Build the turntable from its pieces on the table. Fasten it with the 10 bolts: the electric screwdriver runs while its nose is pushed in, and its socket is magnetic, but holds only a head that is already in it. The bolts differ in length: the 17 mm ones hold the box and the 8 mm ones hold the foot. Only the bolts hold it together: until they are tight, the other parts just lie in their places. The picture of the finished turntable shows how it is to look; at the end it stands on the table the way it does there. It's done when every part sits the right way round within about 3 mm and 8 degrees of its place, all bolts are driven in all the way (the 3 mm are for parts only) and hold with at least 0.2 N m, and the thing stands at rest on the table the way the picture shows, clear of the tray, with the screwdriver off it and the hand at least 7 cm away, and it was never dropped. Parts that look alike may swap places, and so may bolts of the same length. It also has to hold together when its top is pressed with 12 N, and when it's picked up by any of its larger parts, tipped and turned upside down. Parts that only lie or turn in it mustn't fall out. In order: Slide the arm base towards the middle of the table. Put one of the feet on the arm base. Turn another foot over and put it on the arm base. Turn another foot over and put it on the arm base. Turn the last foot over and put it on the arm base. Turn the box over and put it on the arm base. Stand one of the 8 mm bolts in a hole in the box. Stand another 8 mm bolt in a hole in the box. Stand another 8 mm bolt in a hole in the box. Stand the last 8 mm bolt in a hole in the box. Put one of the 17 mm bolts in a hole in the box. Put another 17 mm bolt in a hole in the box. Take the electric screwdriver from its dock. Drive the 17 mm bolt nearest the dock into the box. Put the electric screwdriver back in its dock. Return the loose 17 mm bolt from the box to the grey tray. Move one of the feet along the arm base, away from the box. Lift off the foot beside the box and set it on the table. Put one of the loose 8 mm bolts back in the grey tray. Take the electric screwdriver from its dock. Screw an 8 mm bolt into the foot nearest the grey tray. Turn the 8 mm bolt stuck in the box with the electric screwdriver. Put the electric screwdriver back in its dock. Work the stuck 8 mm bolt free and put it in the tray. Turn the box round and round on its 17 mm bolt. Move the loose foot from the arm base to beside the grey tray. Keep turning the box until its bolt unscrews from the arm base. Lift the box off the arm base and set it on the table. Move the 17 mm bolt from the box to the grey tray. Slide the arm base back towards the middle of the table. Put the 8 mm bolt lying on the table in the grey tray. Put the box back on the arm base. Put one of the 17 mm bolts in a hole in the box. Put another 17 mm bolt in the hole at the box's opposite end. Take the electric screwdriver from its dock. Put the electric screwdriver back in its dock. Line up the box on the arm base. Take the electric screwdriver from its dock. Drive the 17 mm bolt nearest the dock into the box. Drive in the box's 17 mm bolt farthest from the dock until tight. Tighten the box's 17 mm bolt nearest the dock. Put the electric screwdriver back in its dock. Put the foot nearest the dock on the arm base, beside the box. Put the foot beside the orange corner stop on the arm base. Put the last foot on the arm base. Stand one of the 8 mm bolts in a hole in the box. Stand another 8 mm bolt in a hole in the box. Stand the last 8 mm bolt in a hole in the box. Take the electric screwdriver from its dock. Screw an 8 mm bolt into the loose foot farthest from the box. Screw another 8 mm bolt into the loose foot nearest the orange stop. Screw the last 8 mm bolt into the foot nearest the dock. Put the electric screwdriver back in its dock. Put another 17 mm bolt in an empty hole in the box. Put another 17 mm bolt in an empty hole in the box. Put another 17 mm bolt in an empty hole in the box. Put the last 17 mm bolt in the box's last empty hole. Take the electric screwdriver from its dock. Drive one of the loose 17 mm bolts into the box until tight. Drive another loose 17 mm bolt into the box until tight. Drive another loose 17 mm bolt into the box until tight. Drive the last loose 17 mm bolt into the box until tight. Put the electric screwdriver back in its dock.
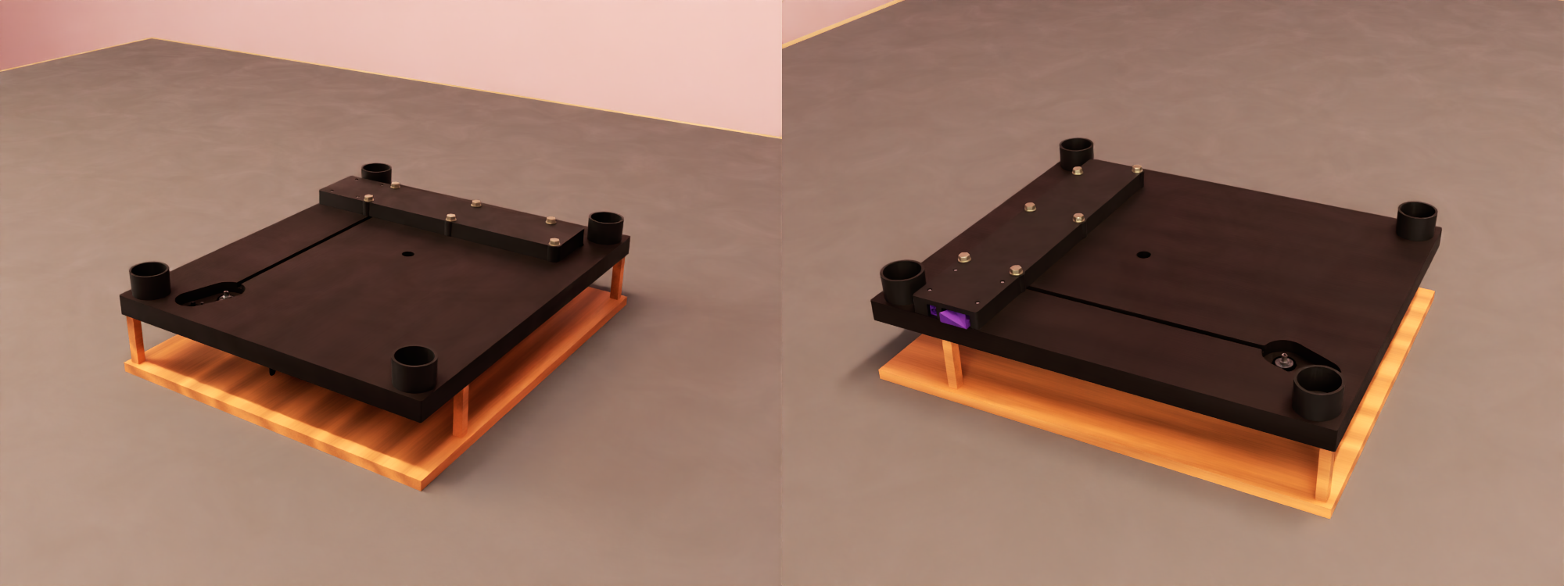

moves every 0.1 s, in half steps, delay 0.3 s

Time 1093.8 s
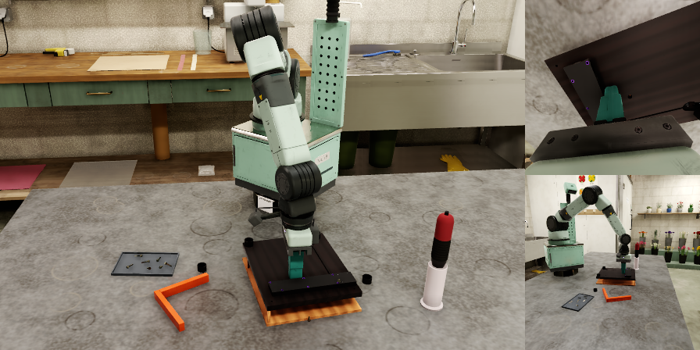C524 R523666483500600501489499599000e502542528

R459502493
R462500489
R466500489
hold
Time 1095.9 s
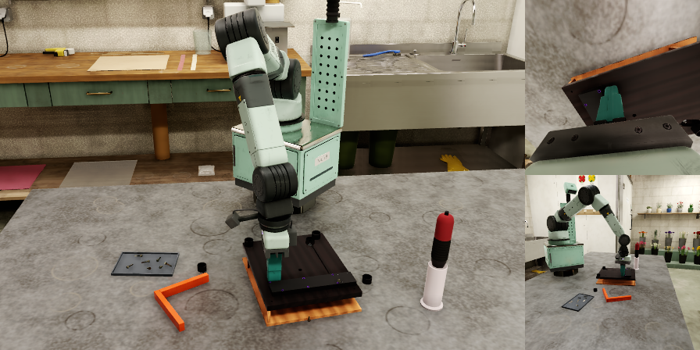C524 R512666480500600501489499599000e494544528

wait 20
R499500498
R500500496
R500500496
hold
R499500498
hold
R499500498
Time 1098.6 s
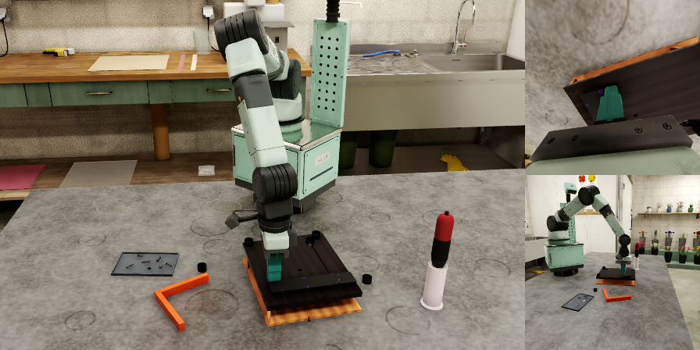C524 R512666480500600501489499599000e494544528

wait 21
R501500497
hold
R501500497
R500498496
hold
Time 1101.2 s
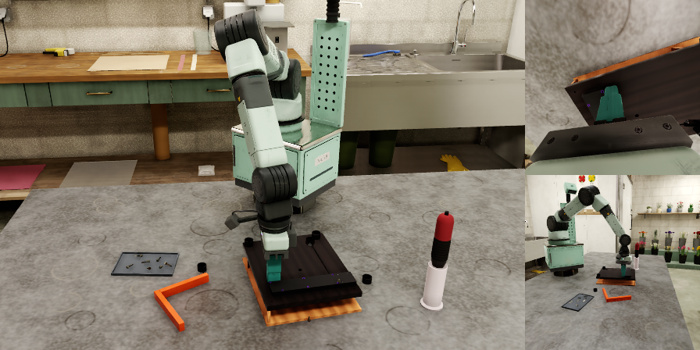C524 R512666479500600501489499599000e494545528

R500498496
hold
hold
hold
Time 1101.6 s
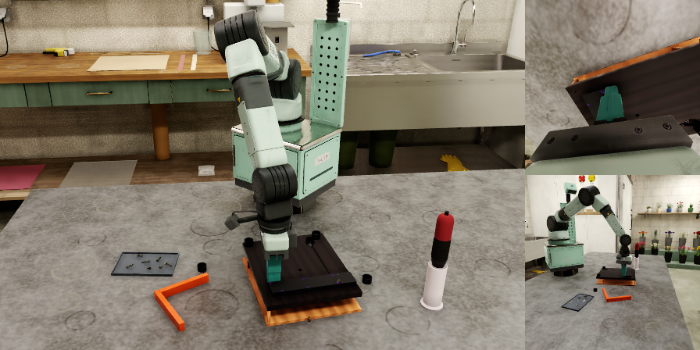C524 R511666479500600501489499599000e494545528

hold
hold
hold
hold
hold
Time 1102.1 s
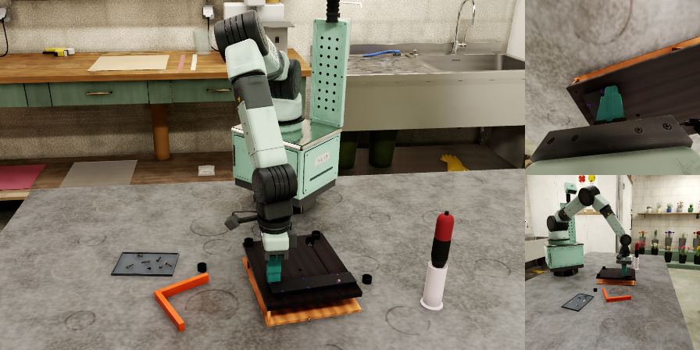C524 R512666478500600501489499599000e494545528

hold
hold
hold
hold
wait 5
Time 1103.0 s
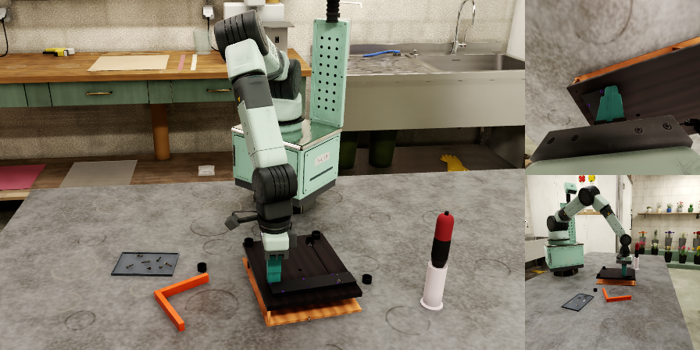C524 R512666478500600501489499599000e494545528

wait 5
R499500498
R501500497
R500500496
hold
R500500496
R500500496
R500500496
hold
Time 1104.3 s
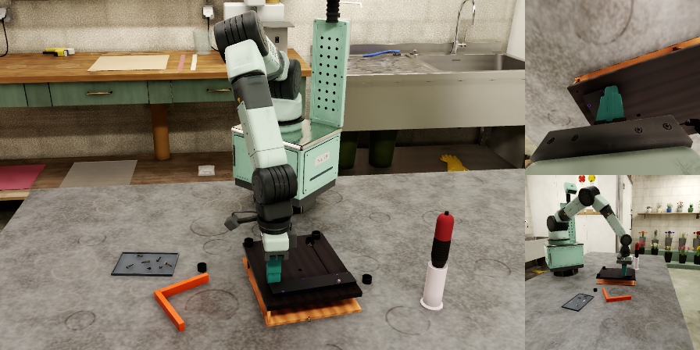C524 R511666478500600501489499599000e494545528

R501500497
hold
hold
hold
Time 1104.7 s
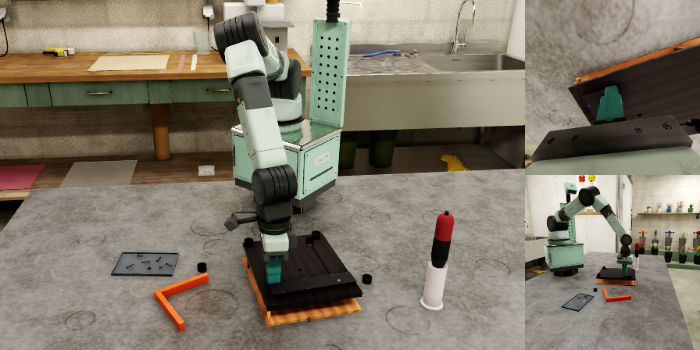C524 R511666478500600501489499599000e494546528

hold
hold
hold
hold
hold
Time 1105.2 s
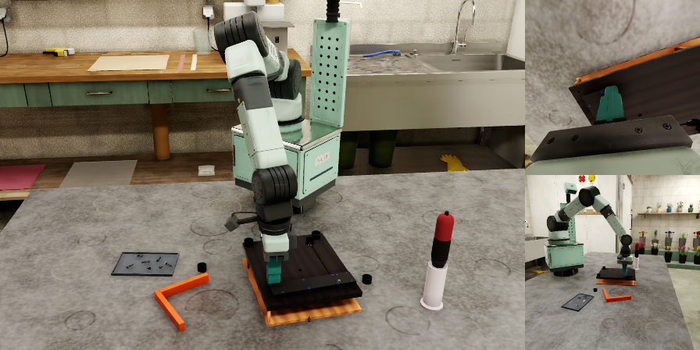C524 R511666477500600501489499599000e494546528

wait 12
R501500497
R500500496
R500500496
R502500495
R502500495
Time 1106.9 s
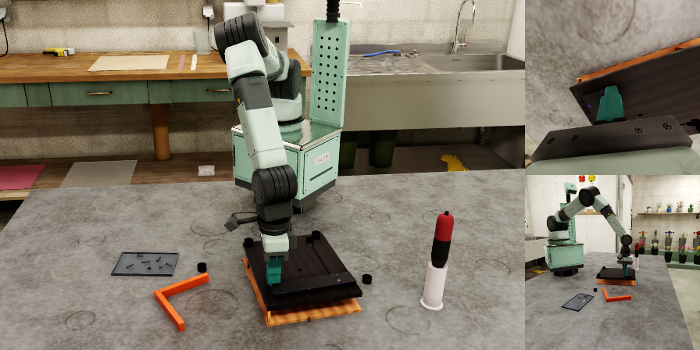C524 R511666477500600501489499599000e494546528

hold
hold
R501500497
hold
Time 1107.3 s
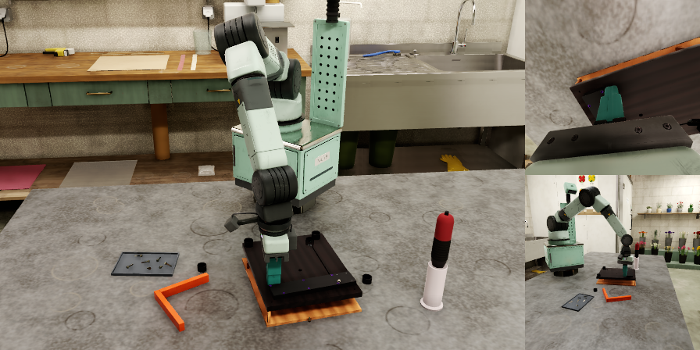C524 R511666477500600501489499599000e494546527

hold
hold
hold
hold
hold
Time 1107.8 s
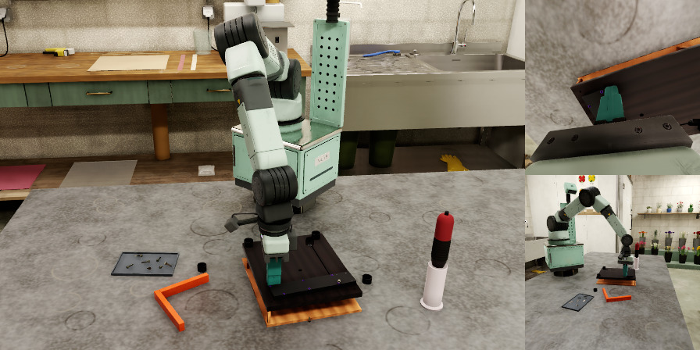C524 R512666476500600501489499599000e494546527

hold
hold
hold
hold
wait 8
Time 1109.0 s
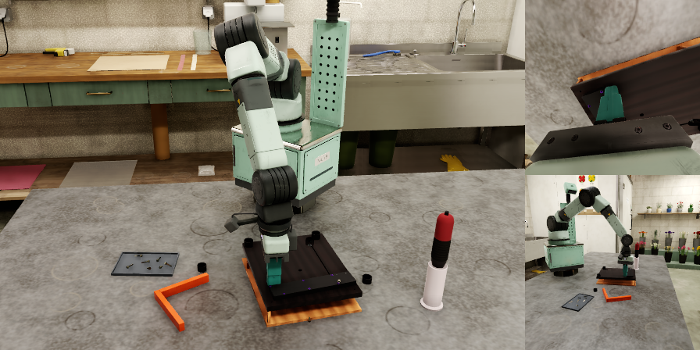C524 R512666476500600501489499599000e494546527

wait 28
R500500496
R501500493
R501500490
R500500488
R500500488
R500500488
R502500487
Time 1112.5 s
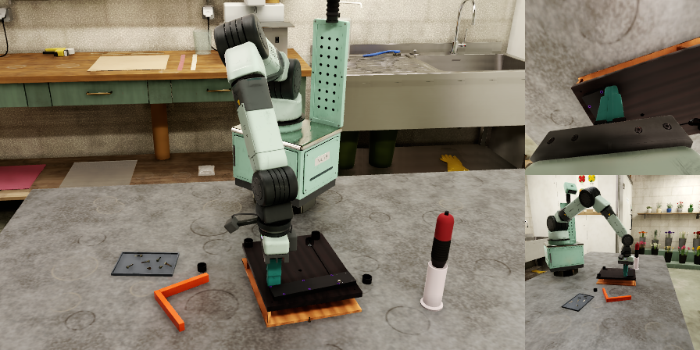C524 R512666475500600501489499599000e494547527

R502500487
R502500487
R500500488
R502500487
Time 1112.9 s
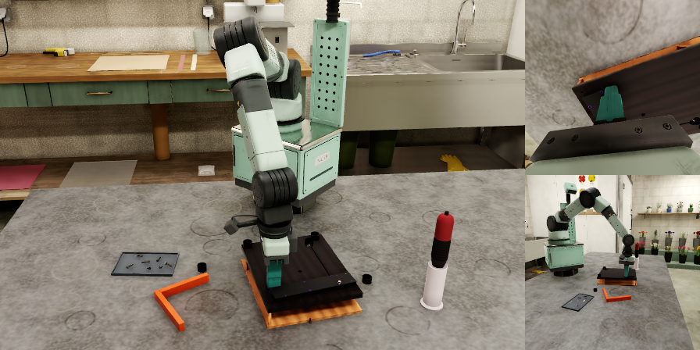C524 R512666474500600502489498599000e494548526

R502500487
R502500487
R503500489
hold
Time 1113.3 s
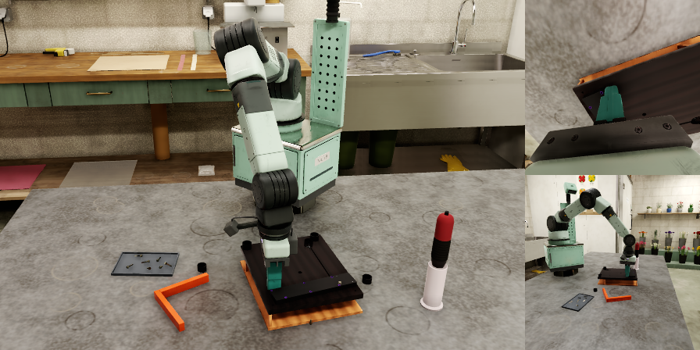C524 R512666472500600501489499599000e494549526

hold
hold
hold
hold
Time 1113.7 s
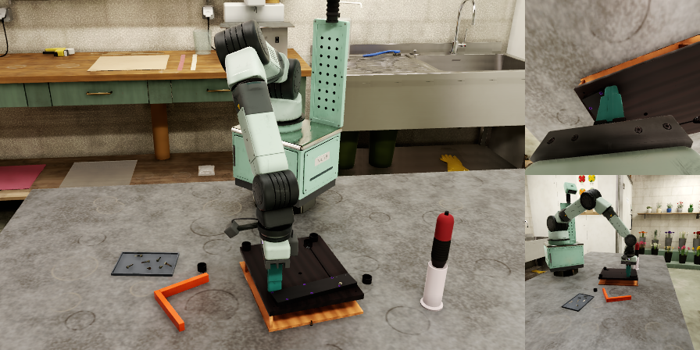C524 R512666471500600501489499599000e494550526

hold
hold
hold
hold
hold
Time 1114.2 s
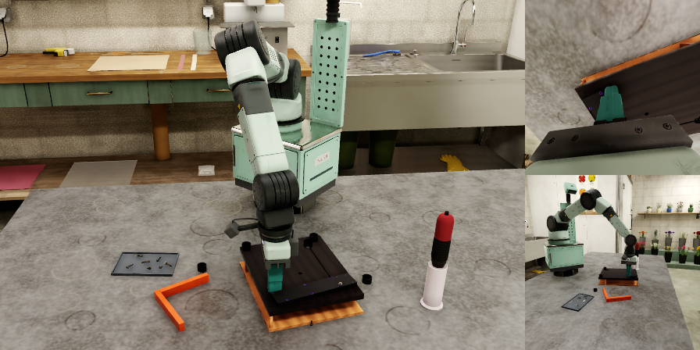C524 R512666471500600501489499599000e495550526

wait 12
R502500499
R506500494
R510502490
R508502486
R507502487
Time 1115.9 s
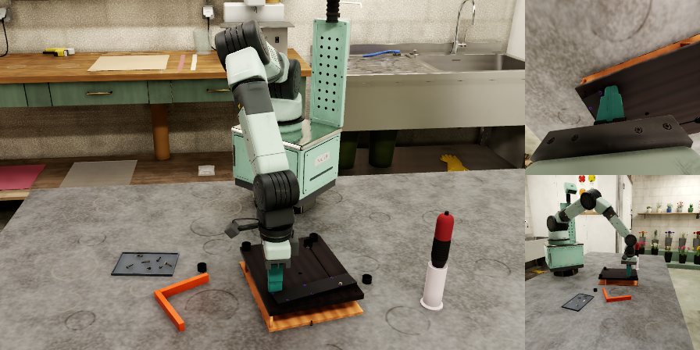C524 R512666470500600501489499599000e495550526

R505502488
R505500488
R503500489
R503500489
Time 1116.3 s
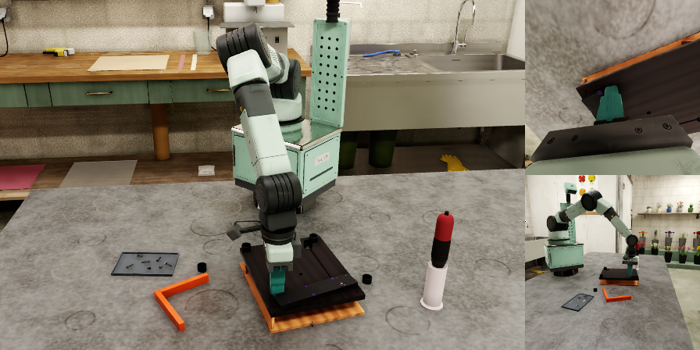C524 R513666469500600501489499599000e496552525

R503500489
R505500488
R505500488
R503500489
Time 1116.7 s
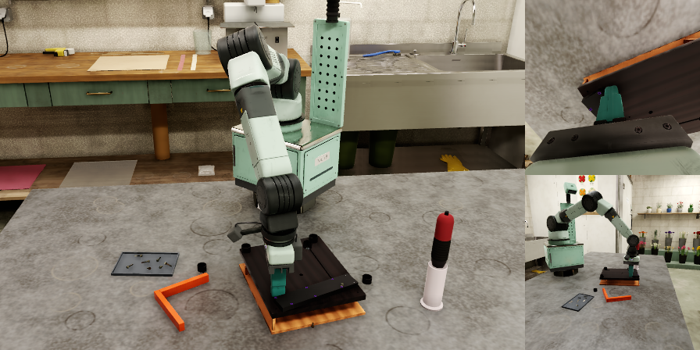C524 R514666467500600501489499599000e496553524

R503500489
R503500489
hold
hold
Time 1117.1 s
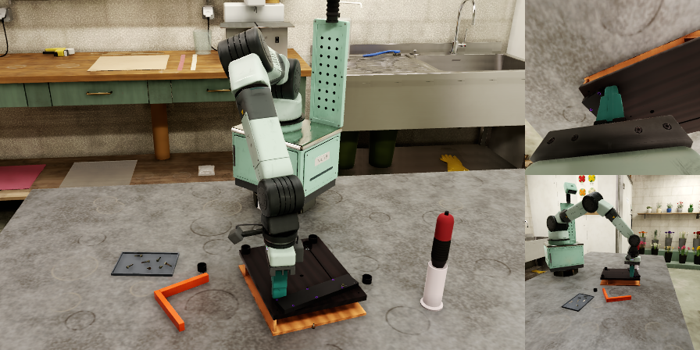C524 R514667466500600501489499599000e496554524

hold
hold
hold
hold
hold
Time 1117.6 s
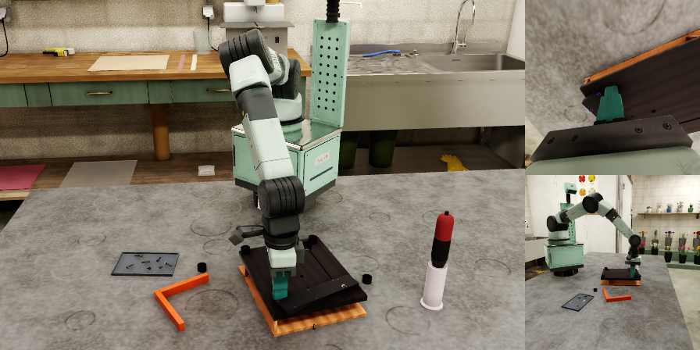C524 R515667465500600501489499599000e497554523

hold
hold
hold
hold
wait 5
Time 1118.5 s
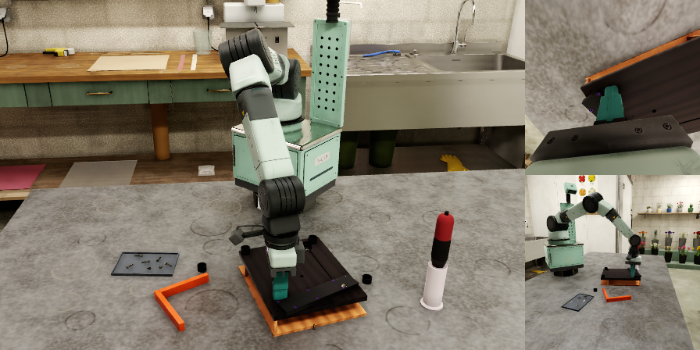C524 R515666465500600501489499599000e497554523

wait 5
R498500505
R498502513
hold
R501500502
R502498495
R503500494
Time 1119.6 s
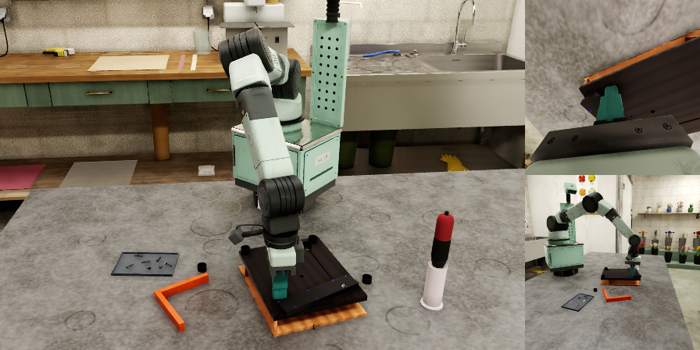C524 R514667466500600501489499599000e496553524

R503500494
R503500494
R503500494
R503500494
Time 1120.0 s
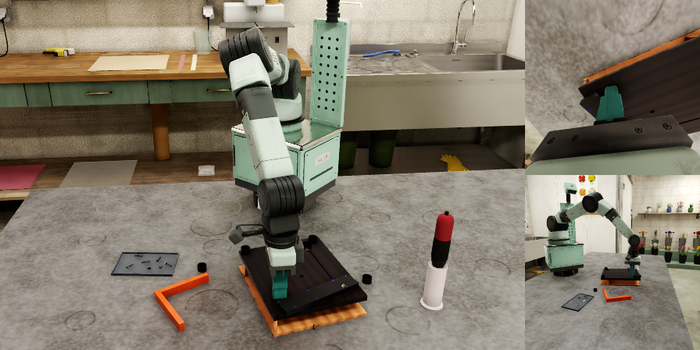C524 R515667465500600501489499599000e497554524

R504500491
R504500491
R504500491
R506500490
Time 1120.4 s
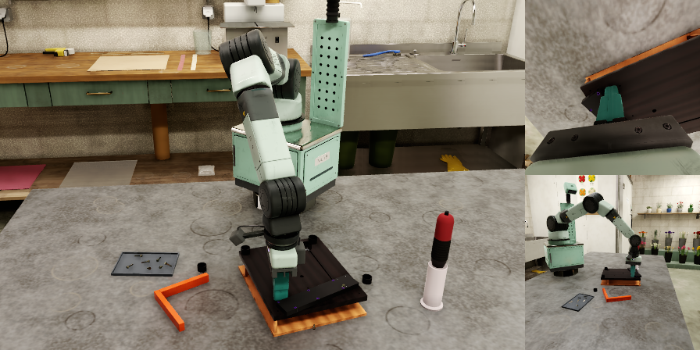C524 R515667464500600501489499599000e497555523

R504500491
R503500494
hold
hold
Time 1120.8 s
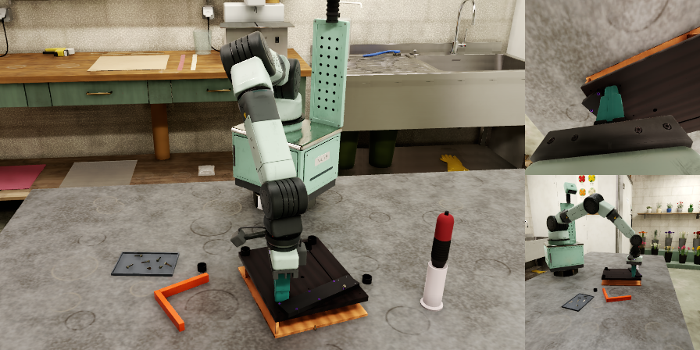C524 R516667463500600501489499599000e498556523

hold
hold
hold
hold
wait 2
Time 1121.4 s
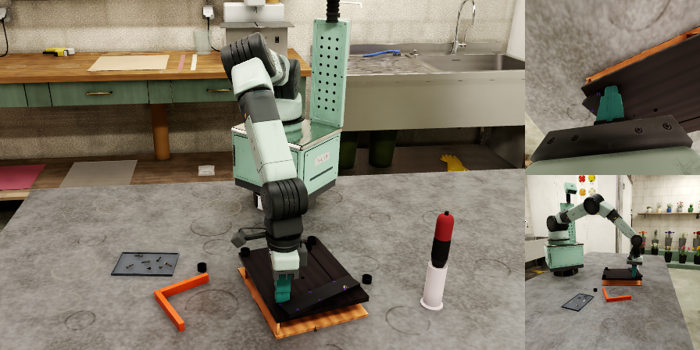C524 R516667463500600501489499599000e498556523

hold
hold
hold
hold
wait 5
